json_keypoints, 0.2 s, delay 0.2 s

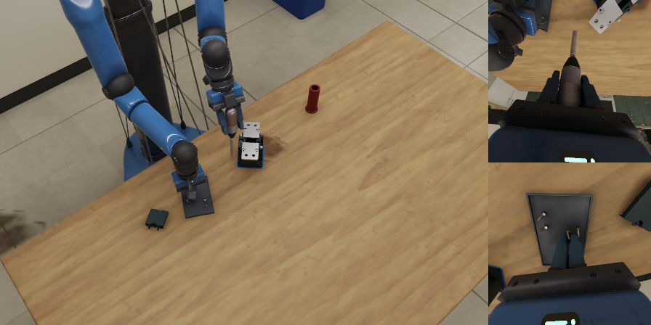R 483 -188 23, -2 0 -100, -27 -96 0, 8. L 525 -39 288, 45 -12 -89, 26 96 0, 39. Base. Camera 1242 -577 1359, -45 37 -81, 64 77 -1
{"right": {"points": [485.3, -188.2, 143.1, 486.7, -174.7, 23.1, 479.2, -201.3, 23.2]}, "left": {"points": [471.6, -24.4, 394.3, 533.2, -10.9, 288.0, 517.6, -67.6, 288.1]}, "base": [0.0, 0.0, 0.000]}

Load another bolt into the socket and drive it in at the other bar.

{"right": {"points": [487.2, -188.3, 135.8, 488.9, -174.2, 15.8, 481.1, -202.0, 15.9]}, "left": {"points": [470.9, -24.1, 395.1, 527.7, -29.1, 289.0, 522.2, -49.3, 289.1]}}
